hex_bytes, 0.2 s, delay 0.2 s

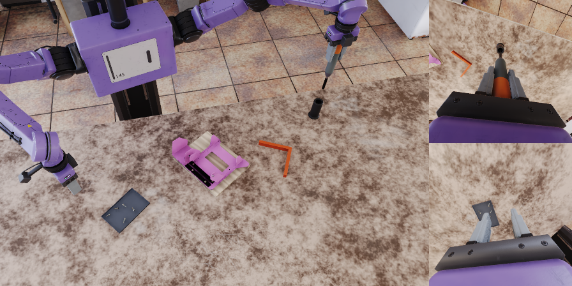R -448 970 521, 0 100 0, -71 0 70, 44. L 423 845 965, 1 100 0, 96 -1 28, 30. Base. Camera 1932, 0 82 57, 100 0 0

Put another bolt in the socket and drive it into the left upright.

7947B18887D87D8729877800800800800800800FFF800800800
